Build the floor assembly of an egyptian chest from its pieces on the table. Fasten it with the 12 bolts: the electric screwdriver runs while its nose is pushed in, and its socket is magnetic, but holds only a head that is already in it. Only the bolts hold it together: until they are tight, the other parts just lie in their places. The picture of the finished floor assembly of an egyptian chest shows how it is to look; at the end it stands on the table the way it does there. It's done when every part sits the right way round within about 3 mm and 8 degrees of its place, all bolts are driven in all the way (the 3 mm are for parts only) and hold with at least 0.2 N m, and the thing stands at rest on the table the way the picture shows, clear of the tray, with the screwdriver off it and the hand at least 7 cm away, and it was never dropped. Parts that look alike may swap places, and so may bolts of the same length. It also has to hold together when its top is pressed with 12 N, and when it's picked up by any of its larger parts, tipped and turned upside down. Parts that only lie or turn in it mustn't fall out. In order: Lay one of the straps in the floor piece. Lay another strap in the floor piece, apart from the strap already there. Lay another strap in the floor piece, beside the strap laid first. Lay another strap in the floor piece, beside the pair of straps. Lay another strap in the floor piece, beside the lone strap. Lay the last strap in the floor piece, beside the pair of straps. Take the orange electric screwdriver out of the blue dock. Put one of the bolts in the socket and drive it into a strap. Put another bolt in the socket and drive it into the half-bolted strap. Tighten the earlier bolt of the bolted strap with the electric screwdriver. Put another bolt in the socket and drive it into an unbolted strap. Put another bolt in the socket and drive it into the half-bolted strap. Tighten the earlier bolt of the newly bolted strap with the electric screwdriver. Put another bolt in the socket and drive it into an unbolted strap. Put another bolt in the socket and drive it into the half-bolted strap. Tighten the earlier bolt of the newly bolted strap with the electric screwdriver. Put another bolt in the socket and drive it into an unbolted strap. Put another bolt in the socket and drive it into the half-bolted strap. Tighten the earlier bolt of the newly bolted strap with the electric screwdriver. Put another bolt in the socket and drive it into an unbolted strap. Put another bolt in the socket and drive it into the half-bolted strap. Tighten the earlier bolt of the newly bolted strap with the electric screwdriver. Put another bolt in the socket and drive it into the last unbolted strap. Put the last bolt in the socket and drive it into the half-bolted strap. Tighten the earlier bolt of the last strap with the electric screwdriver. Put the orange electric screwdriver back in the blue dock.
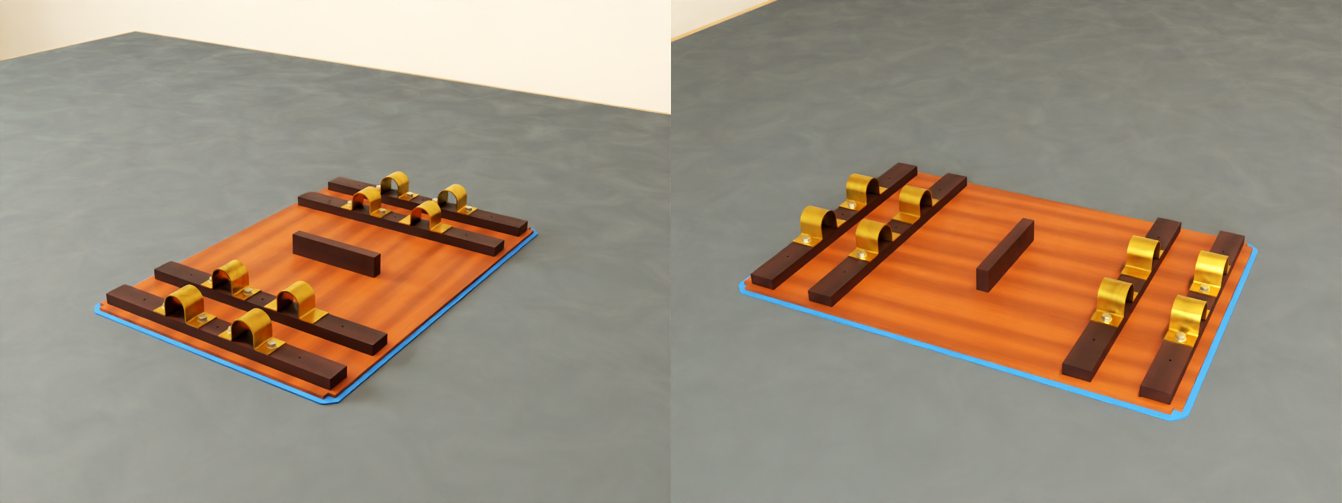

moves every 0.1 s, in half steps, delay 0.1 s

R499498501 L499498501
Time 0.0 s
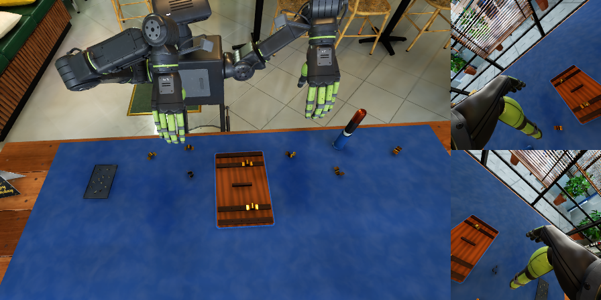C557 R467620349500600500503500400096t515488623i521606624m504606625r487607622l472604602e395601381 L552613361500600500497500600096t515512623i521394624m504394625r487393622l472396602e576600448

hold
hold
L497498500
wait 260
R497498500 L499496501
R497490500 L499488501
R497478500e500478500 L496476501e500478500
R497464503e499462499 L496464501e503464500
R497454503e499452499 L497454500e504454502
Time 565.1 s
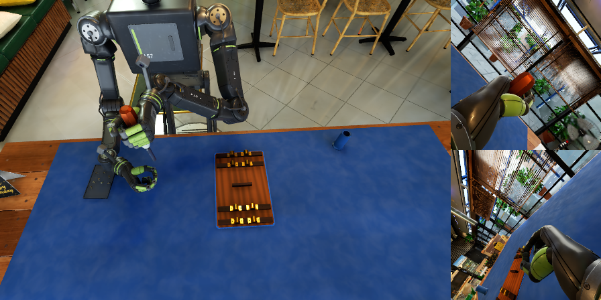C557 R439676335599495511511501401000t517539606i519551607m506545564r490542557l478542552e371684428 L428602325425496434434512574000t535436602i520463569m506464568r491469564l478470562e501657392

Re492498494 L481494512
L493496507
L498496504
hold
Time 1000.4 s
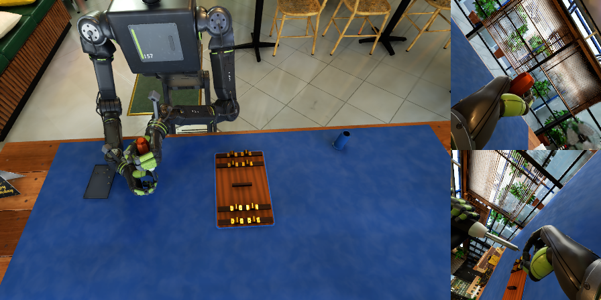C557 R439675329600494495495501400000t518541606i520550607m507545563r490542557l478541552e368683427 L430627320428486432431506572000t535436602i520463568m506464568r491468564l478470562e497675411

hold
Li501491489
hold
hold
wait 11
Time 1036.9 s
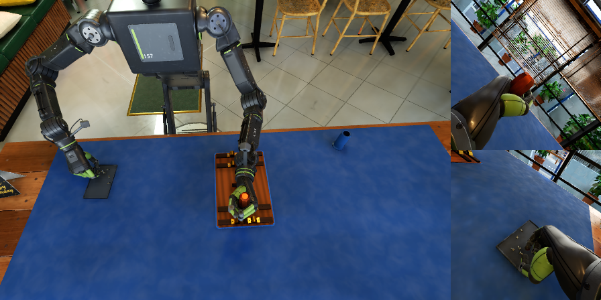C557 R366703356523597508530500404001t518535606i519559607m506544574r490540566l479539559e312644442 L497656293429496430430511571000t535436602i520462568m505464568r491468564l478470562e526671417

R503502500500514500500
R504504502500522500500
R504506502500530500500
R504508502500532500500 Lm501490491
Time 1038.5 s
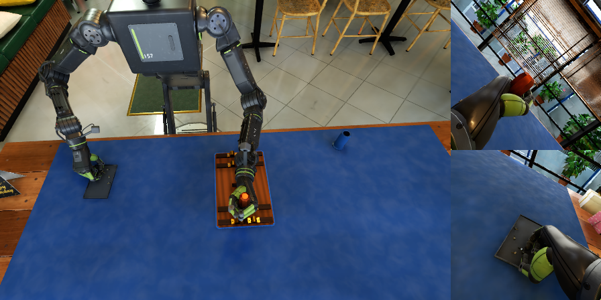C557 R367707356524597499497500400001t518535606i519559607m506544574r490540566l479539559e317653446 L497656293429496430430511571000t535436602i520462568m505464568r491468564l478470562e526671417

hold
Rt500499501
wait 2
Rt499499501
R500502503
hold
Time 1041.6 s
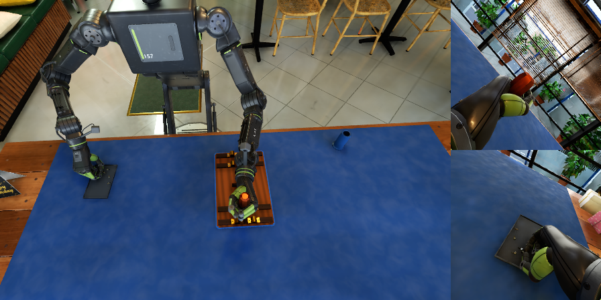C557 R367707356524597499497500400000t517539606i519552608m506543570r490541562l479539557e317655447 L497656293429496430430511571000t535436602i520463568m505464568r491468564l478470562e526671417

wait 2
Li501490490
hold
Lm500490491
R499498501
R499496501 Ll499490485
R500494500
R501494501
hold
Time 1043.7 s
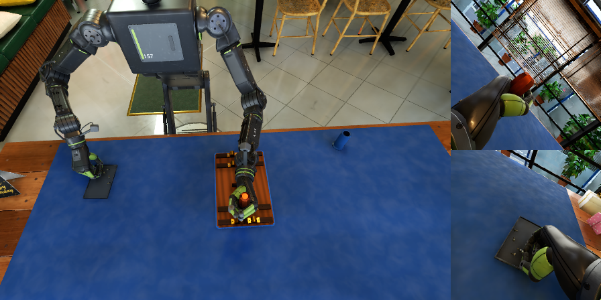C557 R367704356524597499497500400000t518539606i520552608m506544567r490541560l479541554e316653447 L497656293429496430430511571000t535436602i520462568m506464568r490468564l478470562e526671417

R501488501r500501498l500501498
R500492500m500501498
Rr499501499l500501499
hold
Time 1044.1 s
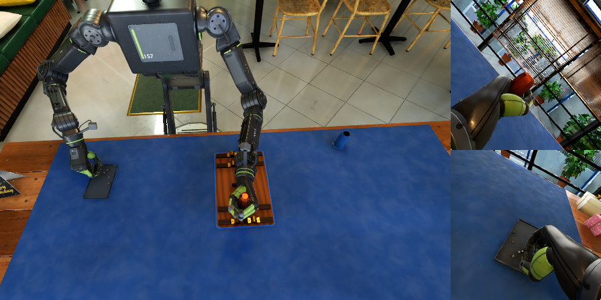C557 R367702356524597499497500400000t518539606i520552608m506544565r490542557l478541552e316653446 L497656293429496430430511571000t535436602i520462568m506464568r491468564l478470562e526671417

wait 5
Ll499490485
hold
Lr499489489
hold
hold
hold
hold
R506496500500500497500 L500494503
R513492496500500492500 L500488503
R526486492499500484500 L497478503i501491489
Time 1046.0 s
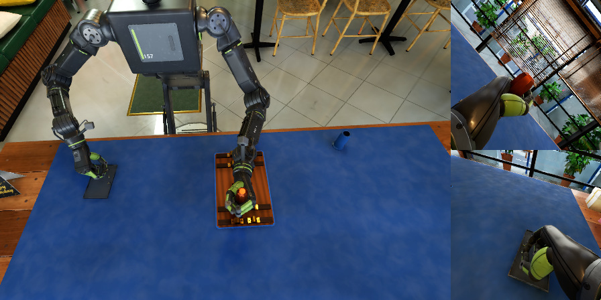C557 R381696350549587499497501400000t518539606i520552608m506545564r490542557l478542552e320658443 L493646294429496430430511570000t535436602i520463568m506464568r491468564l478470562e530667416

R577468471497502453500 L447428526e519478485
R580470471498502452500 L441426528499502501500e513478482
R580470471498500452500 L437428530499502501500
R581470470497500453500 L434430532499502499500e496484476
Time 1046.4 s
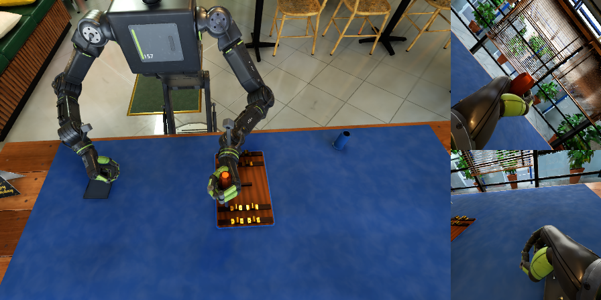C557 R399689344576565498496501400000t518539606i520552608m506545564r490542557l478542552e329667438 L481631300428494431431512571000t535436602i520463568m506464568r491468564l478470562e532664413

R583472471498502452500 L431432535499502499500e488486473
R581474472498502452500 L428434535499502499500e481488471
R581476472497502453500 L427438536497502500500i501490490e473490468
R583476471497502453500 L424442536497504500500
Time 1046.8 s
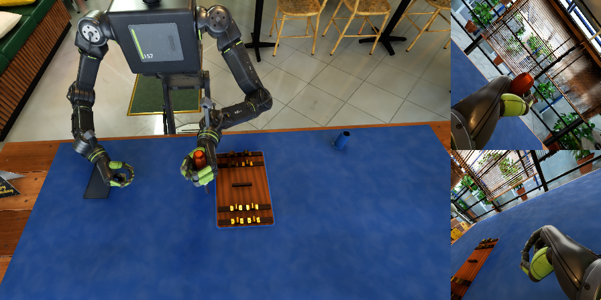C557 R418683337594534496496501400000t518539606i520552608m506545564r490542557l478542552e344676433 L465618307427493432432513572000t535436602i520463568m506464568r491468564l478470562e527662407

R583476471498502455500 L426446535e458494465
R577478474498502458500 L424450536497502500500e451494466
R564482478498502463500 L418456539497502500500m499490491
R548486484498502472500 L417460540497502500500l499490485e439496470
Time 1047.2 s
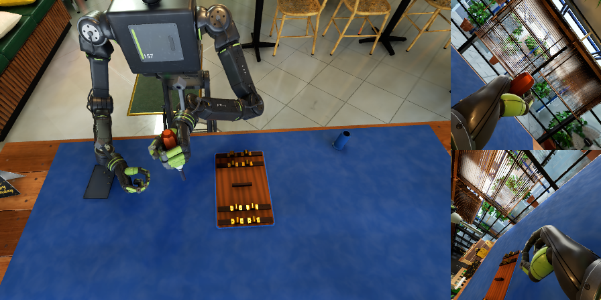C557 R434677330600503495495501400000t518539606i520552608m506545564r490542557l478542552e363683429 L449608315426491433433514573000t535436602i520463568m505464568r491468564l478470562e517661400

R533490491499500482500 L415464542499502499500
R518492496499500490500e519502491 L421470539497502500500e440496477
R507494499 L430478534
Re492498494 L447486526500502500500
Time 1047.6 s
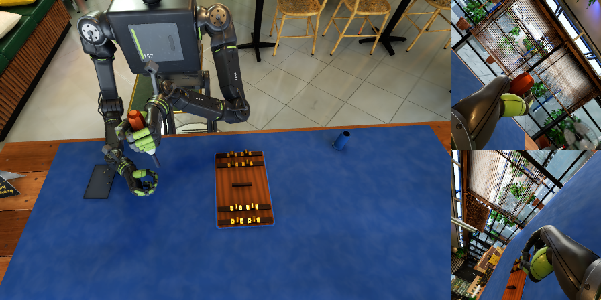C557 R439675329600494495495501400000t518539606i520552608m506545564r490542557l478542552e369684428 L433602322425490434433515573000t535436602i520463568m505464568r491468564l478470562e506661396

R501498501501500499500 L467488518
R501498501 L483492511m500490490
R503498503500500500500 L493496507
hold
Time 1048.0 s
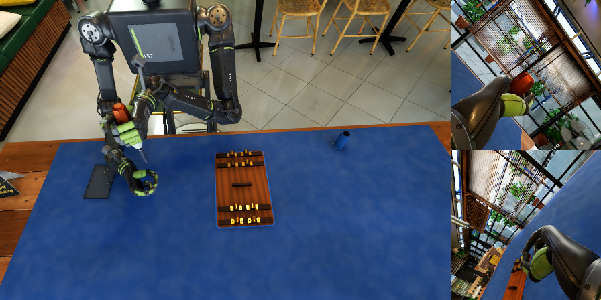C557 R439675329600493495495501400000t518539606i520552608m506545564r490542557l478542552e369684427 L426601325425489435434514574000t535436602i520463568m505464568r491468564l478470562e498661394

hold
hold
Ll500490485
hold
hold
hold
hold
hold
Lm500490490
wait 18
L500500503m501490491
L501510501
L501528499501498499500e504514513
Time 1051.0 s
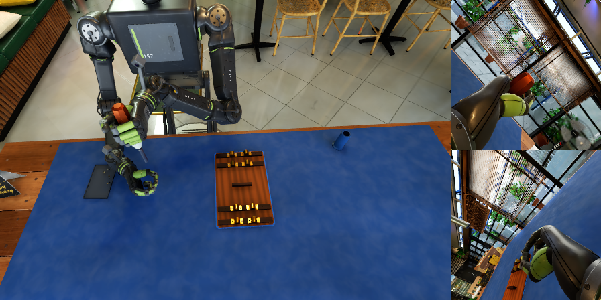C557 R439675329600493495495501400000t518539606i520552608m506545564r490542557l478542552e369684427 L426601325425489435434515574000t535436602i520463568m506464568r491468564l478470562e498662395

L502546496501494499500
L500560494501494499500m500490490e502528528
L499566493501494499500
Rt501505498 L500564494501494499500e502526528
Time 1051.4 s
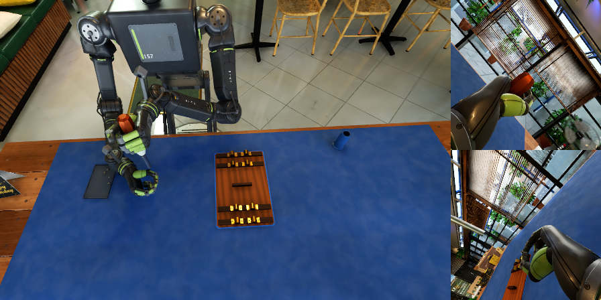C557 R439675329600493495495501400000t518539606i520552608m506545564r490542557l478542552e369683427 L426611323427490433432514572000t535436602i520462568m506464568r491468564l478470562e499666399

L500556497m499490491
L500544497500498500500
L500536500503498500500i502491490e501512516
L500524500
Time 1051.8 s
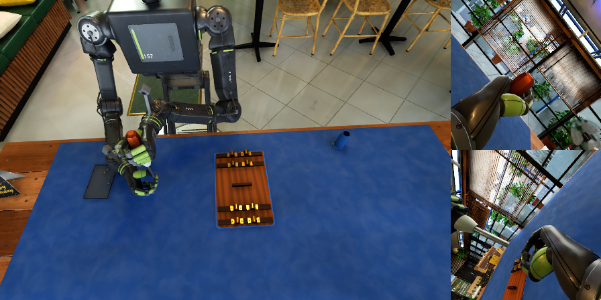C557 R439675329600493495495501400000t518539606i520552608m506545564r490542557l478542552e369684427 L426624322429490430430514570000t535436602i520463568m505464568r491468564l478470562e499672406

L501512501
L501504501m500490490
L500500503
hold
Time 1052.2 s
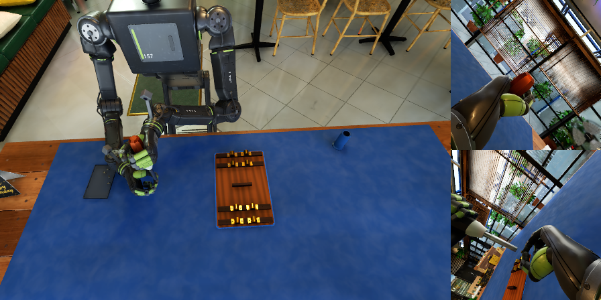C557 R439675329600493495495501400000t518540606i520552608m506545564r490542557l478542552e369683427 L426628322429490430429513569000t535436602i520463568m505464568r491468564l478470562e499673407

L500498503
L501498501
Li501490490
hold
hold
hold
hold
hold
hold
hold
hold
Li501490490
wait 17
L501498501
hold
L501502501500502500500
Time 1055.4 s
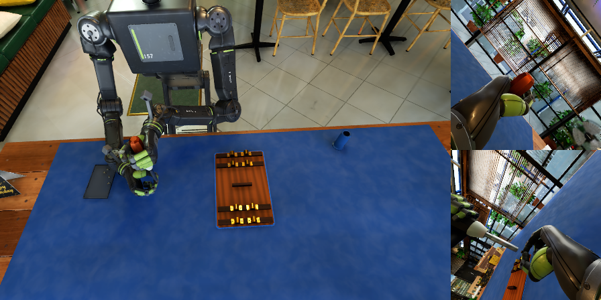C557 R439675329600493495495501400000t518540606i520552608m506545564r490542557l478542552e369683427 L426628321429490430429513569000t535436602i520463568m505464568r491468564l478470562e499673407

L503502500501502501500
L504504499
L503502500
L501502501
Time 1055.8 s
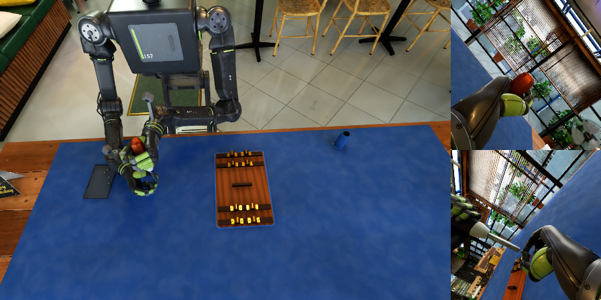C557 R439675329600493495495501400000t518540606i520552608m506545564r490542557l478542552e369683427 L427629321429490431430512570000t535436602i520463568m505464568r491468564l478470562e499673408

hold
L500498503
hold
hold
hold
Li500490489
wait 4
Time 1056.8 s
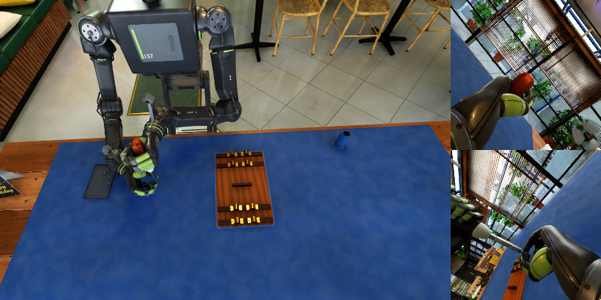C557 R439675329600493495495501400000t518540606i520552608m506545564r490542557l478542552e369683427 L427630321429490430430512570000t535436602i520463568m505464568r491468564l478470562e499673408

Li501490490
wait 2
Li502491489
hold
L500498503
hold
L500500503
L500500503501502499500i501490490
hold
L500498503500504500500
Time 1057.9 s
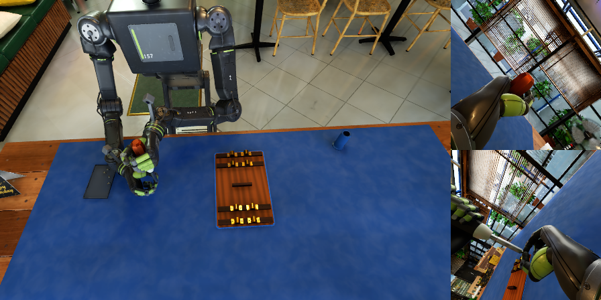C557 R439675329600493495495501400000t518540606i520552608m506545564r490542557l478542552e369683427 L426631321428490431430512571000t535436602i520463568m505464568r491468564l478470562e499674409

L500498503500506500500
L500498503501506499500e514494495
L501496504501506499500
L500498506
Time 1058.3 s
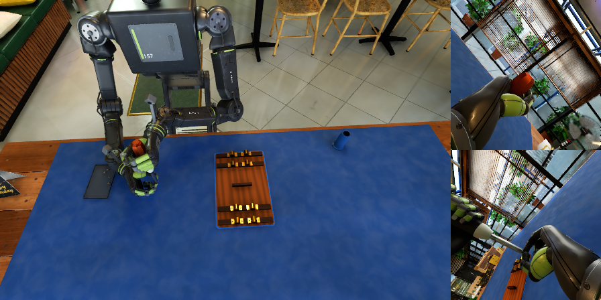C557 R439675329600493495495501400000t518540606i520552608m506545564r490542557l478542552e369683427 L426631321425490434434512574000t535436602i520463568m505464568r491468564l478470562e502673408

L500498506499502499500
hold
L499496501501496499500
L500496500503494500500
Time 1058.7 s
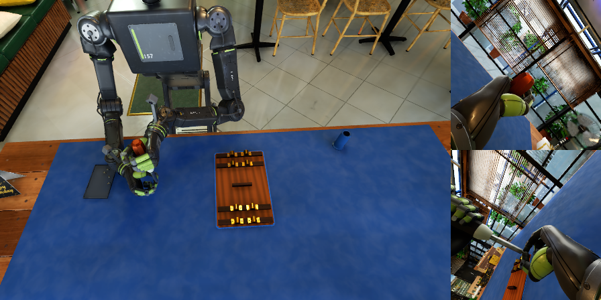C557 R439675329600493495495501400000t518539606i520552608m506545564r490542557l478542552e369683427 L426631322425490434433513574000t535436602i520463568m505464568r491468564l478470562e502673408

L501498499501492501500
L503498497500492500500
L503498497501492499500
L504496499501494499500
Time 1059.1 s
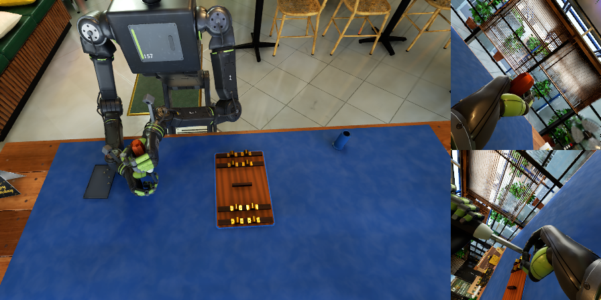C557 R439676329600493495495501400000t518539606i520552608m506545564r490542557l478542552e369683427 L426631321429490430429512570000t535436602i520463568m505464568r491468564l478470562e499674409

L506496500500494500500
L504498502500492500500e494500497
L503498503500494500500
hold
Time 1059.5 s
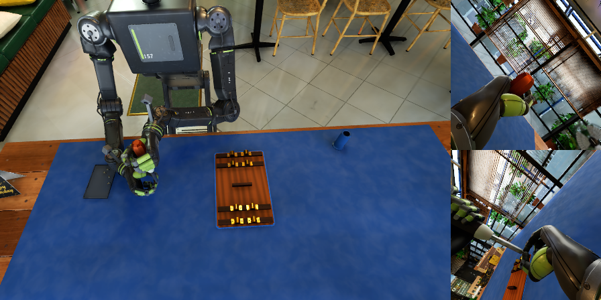C557 R439675329600493495495501400000t518540606i520552608m506545564r490542557l478542552e369684427 L427631320432490427426512567000t535436602i520463568m505464568r491468564l478470562e497674408

L500496503500502500500
L498496504501504499500
L498496504501506499500
L497496506500506500500
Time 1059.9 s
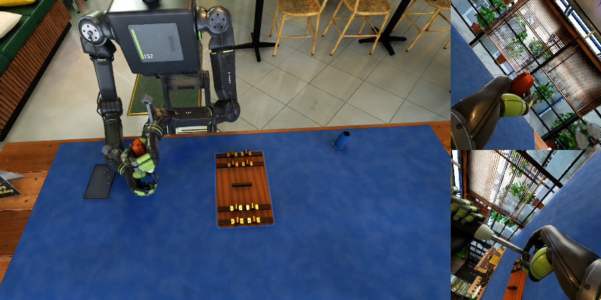C557 R439675329600493495495501400000t518539606i520552608m506545564r490542557l478542552e369684427 L427631321431490429428512568000t535436602i520463568m505464568r491468564l478470562e498674408

L498496504500508500500
L497496506501510499500
R501496501 L497496506501514499500m499490491
Ri500497498 L498498507500514500500
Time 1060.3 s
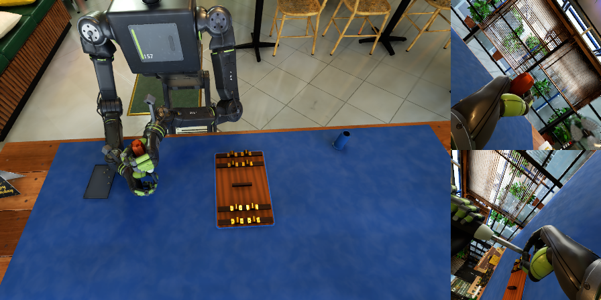C557 R439675329600493495495501400000t518539607i520552608m506545564r490542557l478542552e369684427 L426631321426490433432512573000t535436602i520463568m505464568r491468564l478470562e500673408

hold
L503498500501494499500
L506498497503484500500
L504498496501478501500
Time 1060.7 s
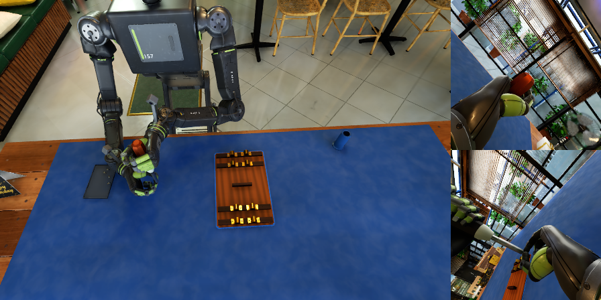C557 R439675329600493495495501400000t518540606i519552608m506545564r490542557l478542552e368684427 L426631321427490433432512572000t535436602i520463568m505464568r491468564l478470562e501674409

L504498496501478501500e465504501
L504498499503486500500m500490490
L500498503501498499500
L498498504501508499500
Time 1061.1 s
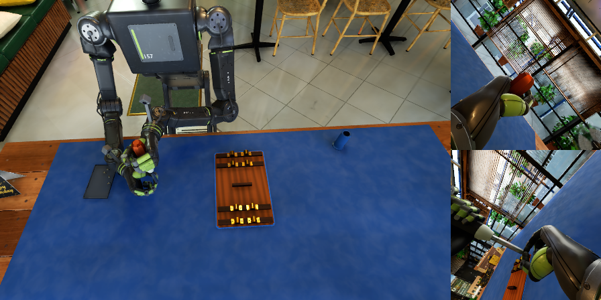C557 R439675329600493495495501400000t518540606i519552608m506545564r490542557l478542552e368684427 L427631320433490426425512566000t535436602i520463568m505464568r491468564l478470562e496674409

L498496507500512500500r499488490
L500494506500510500500
L501490504
L500486503
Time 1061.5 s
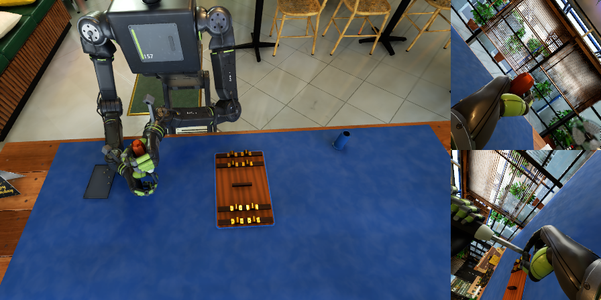C557 R439675329600493495495501400000t518540606i519552608m506545564r490542557l478542552e368684427 L427631321429490431430512570000t535436602i520463568m505464568r491468564l478470562e499674409

Rt500504497 L500482503
L500482503
Ri501496498 L503486503m500490491r499489489
Rt500504498 L503490503
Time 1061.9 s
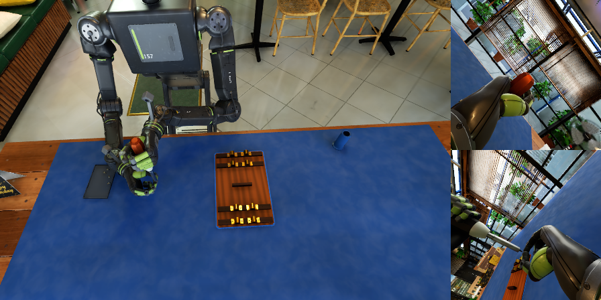C557 R439675329600493495495501400000t518540606i519551607m506544564r490542557l478542552e368683427 L426628321429489431430512570000t535436602i520463568m505464568r491468564l478470562e499673408

L501494501501500499500
hold
L500496503
hold
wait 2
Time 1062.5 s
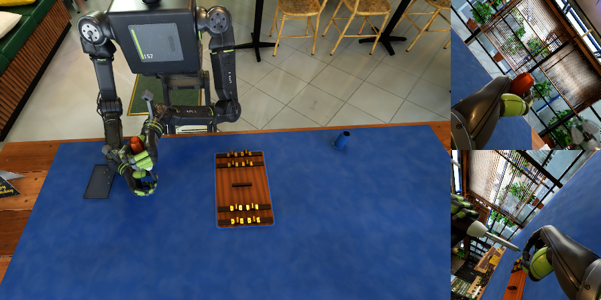C557 R439675329600493495495501400000t518540606i520550607m506544564r490542557l478542552e368684427 L427628321429490431430512570000t535436602i520463568m505464568r491468564l478470562e499673407

Lm500490490
Lr498489489
hold
hold
hold
hold
hold
hold
Lr499489489
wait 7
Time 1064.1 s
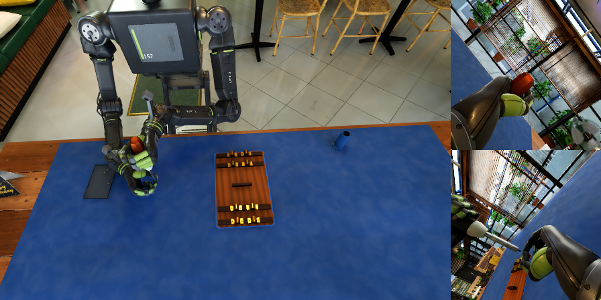C557 R439675329600493495495501400000t518540606i520550607m506544564r490542557l478542552e368683427 L427628321429490431430512570000t535436602i520463568m506464568r491468564l478470562e499673407

hold
Li500490490
hold
hold
Li501490490
hold
hold
hold
hold
hold
hold
Li502490490
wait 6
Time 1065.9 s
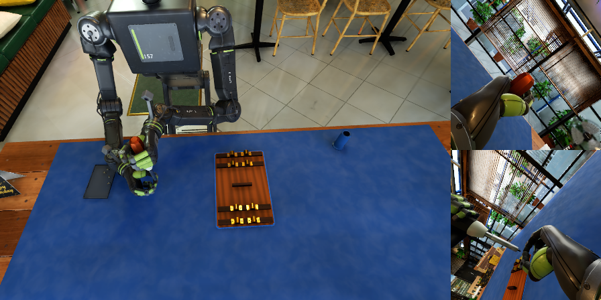C557 R439675329600493495495501400000t518540606i520550607m506544564r490542557l478542552e368684427 L427628321429490431430512570000t535436602i520462568m506464568r491468564l478470562e499673407

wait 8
Lr499489489
hold
hold
hold
Li501491489
hold
hold
hold
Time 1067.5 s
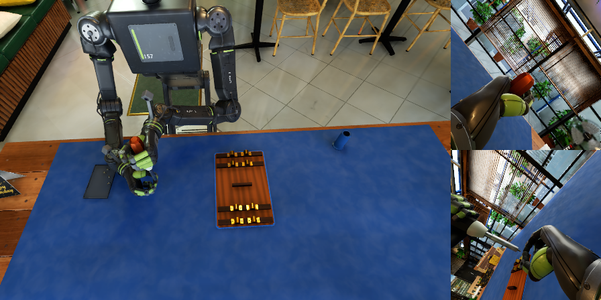C557 R439675329600493495495501400000t518540606i520550607m506544564r490542557l478542552e368684427 L427628321429490431430512570000t535436602i520463568m506464568r491468564l478470562e499673407

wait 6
Li500490490
hold
hold
Li501490490
